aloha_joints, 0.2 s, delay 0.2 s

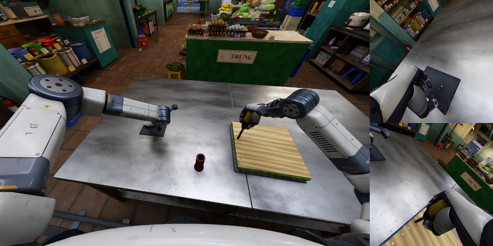R joints 30 59 -21 120 59 -78 24, 513 -284 173, -1 6 -100, 97 26 1, 26, tips 17 24 124, 25 65 125, 5 66 125, -10 43 56, -22 42 51. L joints 94 21 -126 91 61 -78 132, 593 172 27, 0 1 -100, -63 -78 -1, 3, tips 17 -34 106, 18 -60 108, 6 -44 74, -10 -40 66, -22 -39 60. Torso joints 650. Base. Head 0 48. Camera 129 0 600, 67 0 -74, 0 -100 0
[1.642, 0.372, -2.203, 1.584, 1.058, -1.353, 2.298, 0.03, 0.017, -0.034, 0.106, 0.018, -0.060, 0.108, 0.006, -0.044, 0.074, -0.010, -0.040, 0.066, -0.022, -0.039, 0.060, 0.528, 1.023, -0.364, 2.091, 1.033, -1.364, 0.428, 0.28, 0.017, 0.024, 0.124, 0.025, 0.065, 0.125, 0.005, 0.066, 0.125, -0.010, 0.043, 0.056, -0.022, 0.042, 0.051, 0.650, 0.000, 0.000, 0.000, 0.001, 0.837]

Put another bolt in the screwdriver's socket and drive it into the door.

[1.642, 0.372, -2.203, 1.585, 1.058, -1.353, 2.298, 0.03, 0.017, -0.033, 0.106, 0.018, -0.060, 0.108, 0.006, -0.044, 0.074, -0.010, -0.040, 0.066, -0.021, -0.039, 0.059, 0.526, 1.024, -0.363, 2.091, 1.034, -1.361, 0.428, 0.12, 0.018, 0.053, 0.114, 0.023, 0.053, 0.122, 0.006, 0.053, 0.120, -0.010, 0.044, 0.056, -0.021, 0.041, 0.052, 0.650, 0.000, 0.000, 0.000, 0.000, 0.837]
